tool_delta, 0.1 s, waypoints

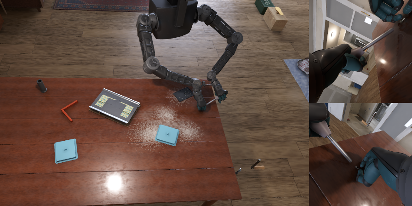R 472 1421 1028, 8 100 4, 44 0 -90, 3, tips 17 34 106, 18 60 108, 7 44 74, -10 41 66. L 649 1387 1072, 54 73 -42, 0 50 86, 0, tips 36 -63 103, 19 -35 71, 5 -34 71, -9 -30 65. Base. Camera 1419, 6 80 59, 100 -8 0

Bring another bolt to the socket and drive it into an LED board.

R497500499500491500497t500504500i500495500m500501500r500500499 L509501503501500500500t499499500i501490486m500487488r498488487 B500500500
